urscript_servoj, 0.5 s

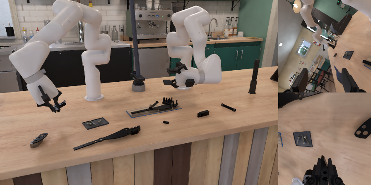R joints 8 24 -51 112 35 75 -67, 454 -551 883, -4 40 -92, 12 -91 -40, 13. L joints 45 30 -39 124 105 106 -26, 485 4 981, -11 -99 7, -49 -1 -87, 70. Camera 1464 -474 1268, -90 29 -32, 31 95 -1
servoj([0.1396, 0.4242, -0.8844, 1.9619, 0.6117, 1.3116, -1.1686]) # right
rq_move(217) # right
servoj([0.7901, 0.5208, -0.6797, 2.1617, 1.8378, 1.8554, -0.4508]) # left
rq_move(54) # left

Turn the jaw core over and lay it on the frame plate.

servoj([0.1419, 0.4573, -0.7750, 1.8936, 0.8029, 1.5652, -0.9423]) # right
rq_move(255) # right
servoj([0.7906, 0.5197, -0.6804, 2.1623, 1.8372, 1.8544, -0.4519]) # left
